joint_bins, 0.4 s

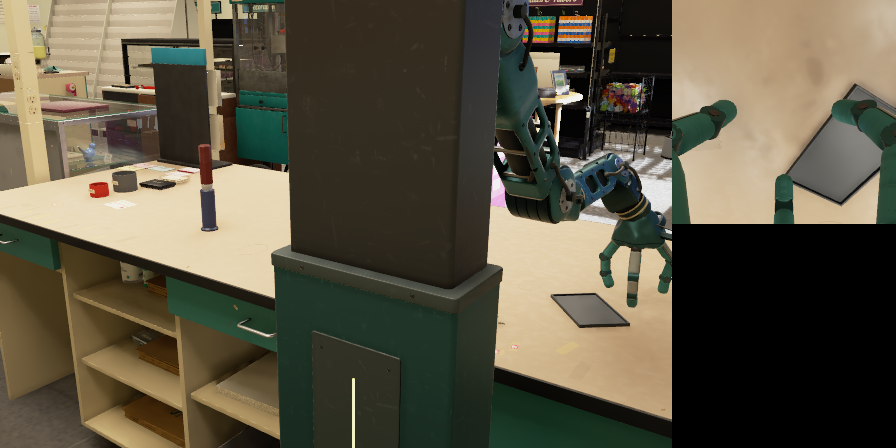R joints 6 34 60 -33 -64 -128, 612 -112 45, 3 -4 -100, -63 77 -5, 93, tips 0 -55 153, 48 28 153, -48 28 153. Torso joints 679. Base. Camera -713 -377 543, 77 57 -28, 60 -80 -1

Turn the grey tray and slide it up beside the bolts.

128 130 100 119 147 148 161 128 128 128 128 128 128 128 128 128 128 128 128 128
